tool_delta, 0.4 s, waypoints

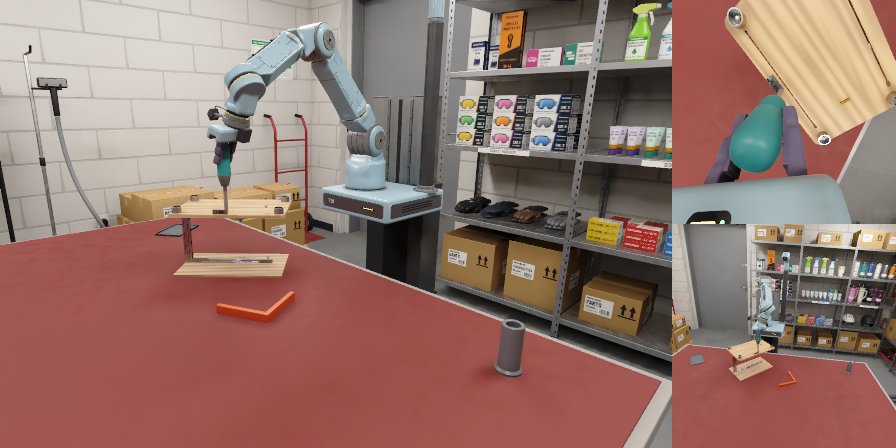R -282 128 1141, -31 94 14, 43 0 91, 34. Base. Camera 450, 0 26 97, 100 -1 0

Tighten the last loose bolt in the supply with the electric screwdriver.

R502500497500500500466
